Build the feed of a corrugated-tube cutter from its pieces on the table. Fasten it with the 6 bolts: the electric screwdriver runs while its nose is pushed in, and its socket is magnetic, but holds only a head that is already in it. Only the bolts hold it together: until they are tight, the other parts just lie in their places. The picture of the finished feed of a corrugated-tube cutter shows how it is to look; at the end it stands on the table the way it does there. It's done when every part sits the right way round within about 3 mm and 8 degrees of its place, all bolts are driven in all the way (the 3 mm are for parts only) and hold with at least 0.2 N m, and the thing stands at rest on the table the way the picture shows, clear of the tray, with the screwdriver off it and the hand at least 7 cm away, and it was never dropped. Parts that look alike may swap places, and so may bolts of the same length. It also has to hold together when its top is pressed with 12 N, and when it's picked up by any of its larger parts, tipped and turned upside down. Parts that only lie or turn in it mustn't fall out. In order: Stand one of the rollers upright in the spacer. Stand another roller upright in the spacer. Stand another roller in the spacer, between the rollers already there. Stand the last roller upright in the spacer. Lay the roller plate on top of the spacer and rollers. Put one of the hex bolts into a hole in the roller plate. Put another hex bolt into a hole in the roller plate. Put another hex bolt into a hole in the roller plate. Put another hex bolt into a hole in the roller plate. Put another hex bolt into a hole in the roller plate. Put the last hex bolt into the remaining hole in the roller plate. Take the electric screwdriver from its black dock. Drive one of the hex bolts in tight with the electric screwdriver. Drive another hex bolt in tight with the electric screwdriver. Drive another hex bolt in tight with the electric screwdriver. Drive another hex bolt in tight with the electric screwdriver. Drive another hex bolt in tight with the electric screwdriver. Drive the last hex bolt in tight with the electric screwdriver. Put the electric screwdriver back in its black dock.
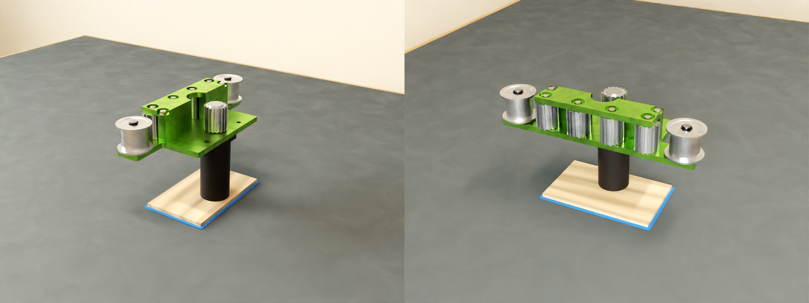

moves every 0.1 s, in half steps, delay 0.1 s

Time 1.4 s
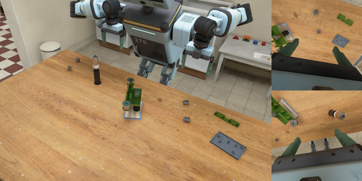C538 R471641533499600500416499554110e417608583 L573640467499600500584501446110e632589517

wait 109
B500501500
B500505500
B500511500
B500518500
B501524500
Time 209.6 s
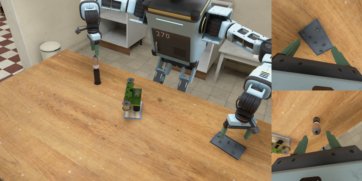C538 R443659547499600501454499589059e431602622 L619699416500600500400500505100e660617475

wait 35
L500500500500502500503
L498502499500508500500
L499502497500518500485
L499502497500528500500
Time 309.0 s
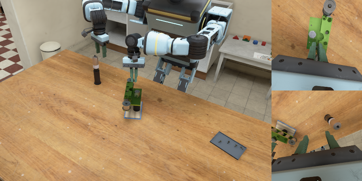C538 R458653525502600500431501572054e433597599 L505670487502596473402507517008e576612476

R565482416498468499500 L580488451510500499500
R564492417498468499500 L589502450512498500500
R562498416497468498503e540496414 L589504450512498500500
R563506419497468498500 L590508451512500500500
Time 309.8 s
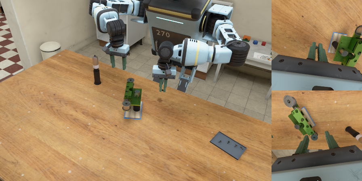C538 R485655490505600500406505532052e452599561 L543672466501599489402503517008e619614465

R544554438498472499500 L586508457510500499500
R535556449498476499500 L578506459510500499500
R527554460496480500500 L568504460510498499500
R516546475496484500500 L556502467507498500500
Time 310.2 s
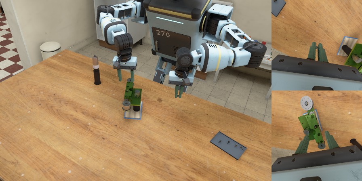C538 R493667479506600500401506514052e462607551 L560673457501600497401501517008e636616467

R510538485498490499500e511516486 L545500474504500500500
R504526493500494500500 L532500483504500500500e528500504
R502514497 L524500489
R498498496 L510494492500500500500
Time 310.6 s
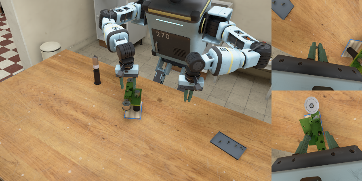C538 R495673477506600500401506509052e464610549 L567674453500600500401500517008e642617468

hold
hold
L500500500
hold
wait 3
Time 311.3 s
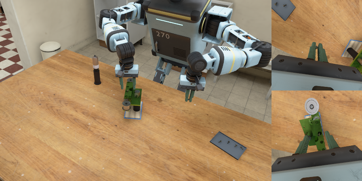C538 R494673477506600500401506509052e464610548 L568673453501600500401501517008e643616468

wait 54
R500502500
R500506500500500500503
R500510500
R500514500500500500496
R501516498
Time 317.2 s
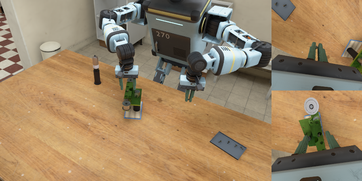C538 R494675477506600500401506509055e464610548 L568673453501600500401501517008e643616468

R501518498
R501520498501500498500
R500518500
R500514500
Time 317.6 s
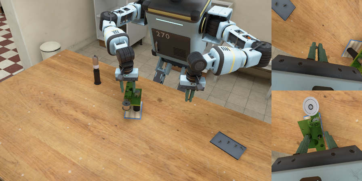C538 R494679476507600500401507509049e465613548 L568673453501600500401501517008e643616468

R500508500
R500506500
hold
R500502500
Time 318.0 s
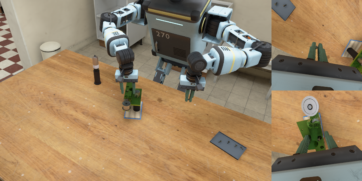C538 R494681476507600500401507509049e465614548 L568673453501600500401501517008e643616468

R500500500500500500460
R500500500500500500460
R500500500500500500460
R500500500500500500490
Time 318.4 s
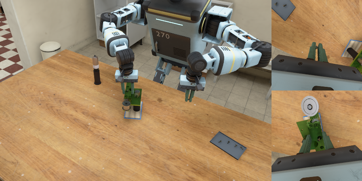C538 R494681476507600500401507509035e465614548 L568673453501600500401501517008e643616468

R500500500500500500490
R500500500500500500490
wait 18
R501498498
R501496498501500503500
R501496498500500504500
R499498497498500506500
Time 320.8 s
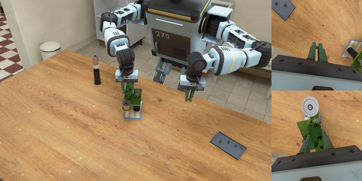C538 R495680476505600500401505509035e466614547 L568673453501600500401501517008e643616468

R499500497500502507500
R500498496501502506500
R500498496501500506500
R501500498500500504500
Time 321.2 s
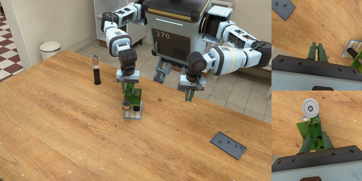C538 R494680475501600500400501510035e467613546 L568673453501600500401501517008e643616468

hold
hold
hold
R500500500502500501500
hold
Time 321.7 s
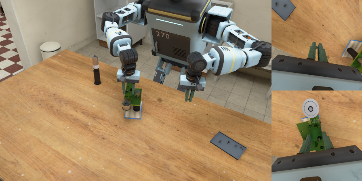C538 R495680475500600500400500510035e468613546 L568673453501600500401501517008e643616468

hold
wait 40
R500500500
R500502500
R500504500
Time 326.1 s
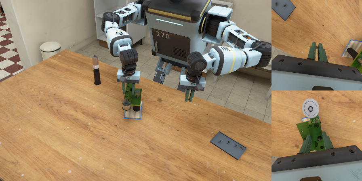C538 R495681475500600500400499510035e468613546 L568673453501600500401501517008e643616468

R502504501
R500504500
R500504500499500502500
hold
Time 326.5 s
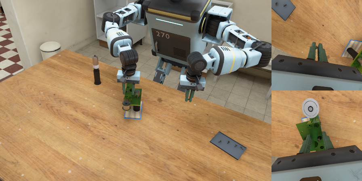C538 R495681475499600501400499510035e468613546 L568673453501600500401501517008e643616468

R500504500500500500500
hold
hold
hold
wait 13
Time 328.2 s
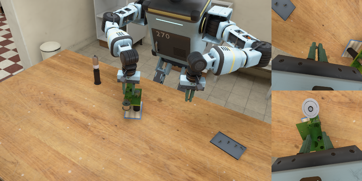C538 R495681475499600500401499510035e468613546 L568673453501600500401501517008e643616468

hold
hold
hold
hold
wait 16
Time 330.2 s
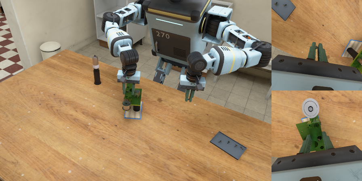C538 R495681475499600500401499510035e468613546 L568673453501600500401501517008e643616468

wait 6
R500504500500500500515
R500504500500500500510
hold
hold
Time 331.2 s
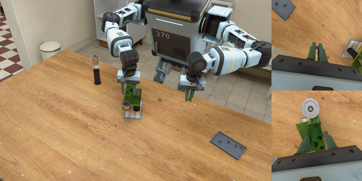C538 R495682475499600500401499510045e468613546 L568673453501600500401501517008e643616468

hold
hold
hold
hold
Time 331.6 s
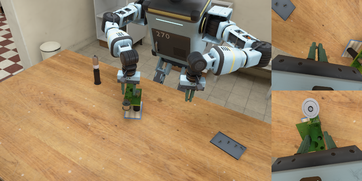C538 R495682475499600500401499510045e468613546 L568673453501600500401501517008e643616468

hold
hold
hold
hold
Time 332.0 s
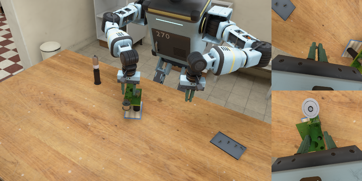C538 R495682475499600500401499510045e468613546 L568673453501600500401501517008e643616468

hold
hold
hold
hold
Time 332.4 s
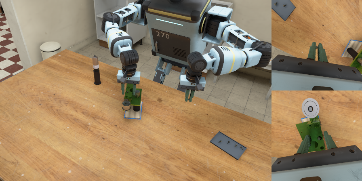C538 R495682475499600500401499510045e468613546 L568673453501600500401501517008e643616468

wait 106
R500496500 L495500504499502502500
R499492502 L487500506496502502500
R496484507500502500500 L475500513492504505500
R490476512500504500503 L464498520490506505500
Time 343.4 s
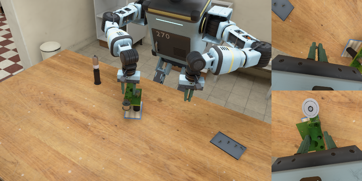C538 R494680476499600500401499511045e467612546 L565673454499600497402499519008e642616468

R484466521500504500500 L451496528486508508500
R478458531500506500505 L439496533482508510500
R469454545500510500500 L429496541480510513500
R460452555501512498504 L422494545477512514500e445496489
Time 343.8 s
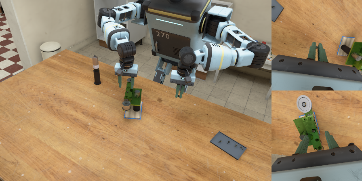C538 R491673481498600500401498514052e463608550 L555673460493599487403496524008e637616466

R455454564501512498500e444466559 L419490546475512513500
R450458572500514500503 L418488548473512513500
R447460576500514500500 L419486550473512513500
R445466579501514498500 L419488550474512512500
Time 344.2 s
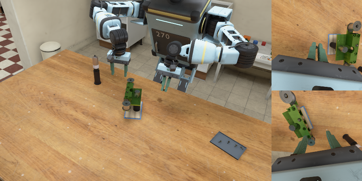C538 R479662497499600499403499525059e447600567 L535670471480592467407492535008e619616464

R445468579501514498500 L416486551472512511500e405494508
R443472580502514501500 L413490552472512511500
R442478577502514501500 L416494551472512511500
R440484576501516498500 L420502551473510509500e397502527
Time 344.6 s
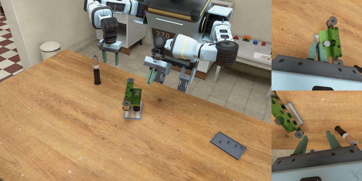C538 R466656514499600500407499536059e437597586 L517668482470582451411494545008e597615467

R440482576500514500500e472496589 L422504548473510509500
R441484579500514500500 L426510546474508507500
R444492578500514500500 L436516538477508507500
R446508577503514499500 L447526531480506506500
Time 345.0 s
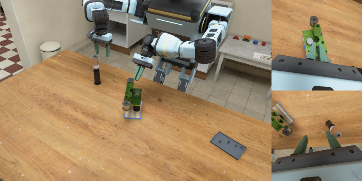C538 R455653529499600499411500545059e433597601 L502670491463571440414497551008e582616473

R454512565502512501500 L461524520485506505500
R460514555500510500500 L474520514491504504500
R469516545500508500500 L486516508493502503500
R477518533 L493514503
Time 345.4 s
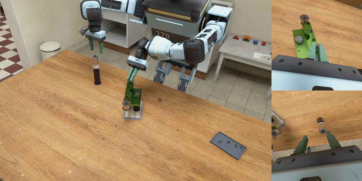C538 R445656544499600499415500553059e430602620 L494675496458562434416500554008e570620480

R485516519502502501500
R493512507502502501500
R499508502 L500500500
hold
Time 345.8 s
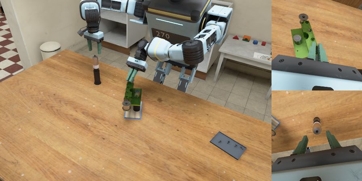C538 R443659547499600500416499554059e430604623 L494676496458562434416500554008e570621480

hold
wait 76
L500502500
L499506502
L498510503
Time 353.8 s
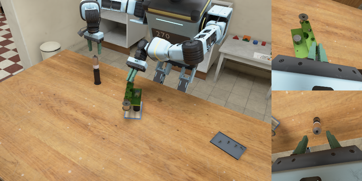C538 R443659547499600500416499554059e430604623 L494676496458562434416500554008e570621480

L498510503
L499510502
L500508500
hold
